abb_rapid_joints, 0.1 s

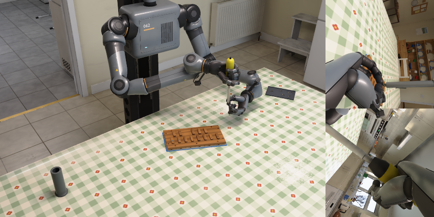R joints 38 23 -49 103 -18 -36 -21, 652 72 275, 99 -6 -12, 7 99 11, 0, tips 38 57 105, 24 36 71, 6 36 70, -12 32 64. L joints 15 12 6 86 92 -78 47, 577 95 110, -25 -94 25, -80 35 50, 0, tips 18 -41 107, 24 -52 108, 6 -44 68, -13 -41 61. Torso joints 597. Base. Camera 1553 -824 950, -72 43 -55, 52 86 -2
T_ROB_R: MoveAbsJ [37.8,22.6,-49.0,103.3,-18.4,-35.8,-21.4], vmax, fine, tool0;
T_ROB_R: g_MoveTo 0.0;
T_ROB_R: Set_thumb [37.9,57.3,105.3];
T_ROB_R: Set_index [24.0,36.4,70.7];
T_ROB_R: Set_middle [5.6,35.6,70.0];
T_ROB_R: Set_ring [-12.4,32.1,64.0];
T_ROB_L: MoveAbsJ [15.5,11.9,6.3,86.2,91.8,-78.0,47.2], vmax, fine, tool0;
T_ROB_L: g_MoveTo 0.0;
T_ROB_L: Set_thumb [18.0,-40.8,107.0];
T_ROB_L: Set_index [24.4,-52.0,108.3];
T_ROB_L: Set_middle [5.6,-44.0,68.4];
T_ROB_L: Set_ring [-13.3,-41.1,61.2];
Set_torso [597.4];
Set_base [0.0,0.0,0.0];

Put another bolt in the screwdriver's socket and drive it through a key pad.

T_ROB_R: MoveAbsJ [37.9,22.6,-49.1,103.5,-18.1,-36.2,-21.4], vmax, fine, tool0;
T_ROB_R: Set_thumb [37.0,61.7,103.2];
T_ROB_R: Set_index [24.0,44.3,56.7];
T_ROB_R: Set_middle [6.6,45.6,56.9];
T_ROB_R: Set_ring [-13.4,43.3,53.3];
T_ROB_L: MoveAbsJ [15.4,11.9,6.3,86.3,91.8,-78.0,47.3], vmax, fine, tool0;
T_ROB_L: g_MoveTo 0.2;
T_ROB_L: Set_thumb [19.1,-42.0,106.3];
T_ROB_L: Set_index [24.5,-48.6,106.0];
T_ROB_L: Set_middle [5.6,-43.9,68.5];
T_ROB_L: Set_ring [-13.2,-41.2,60.4];
